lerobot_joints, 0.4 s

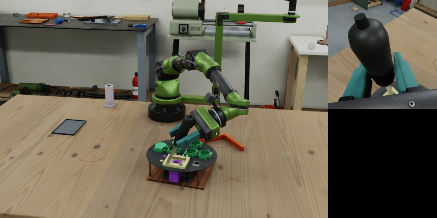R joints -30 63 -1 46 -100 101 -128, 609 117 939, 45 -82 -35, -72 -56 40, 36. Camera 1726 242 1466, -92 -14 -36, -15 99 1
{"j1.pos": -30.3, "j2.pos": 63.1, "j3.pos": -1.0, "j4.pos": 46.2, "j5.pos": -100.3, "j6.pos": 101.4, "j7.pos": -128.5, "grip.pos": 38}

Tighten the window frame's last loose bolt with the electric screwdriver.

{"j1.pos": -30.5, "j2.pos": 63.3, "j3.pos": -1.4, "j4.pos": 45.4, "j5.pos": -100.3, "j6.pos": 101.8, "j7.pos": -129.8, "grip.pos": 0}
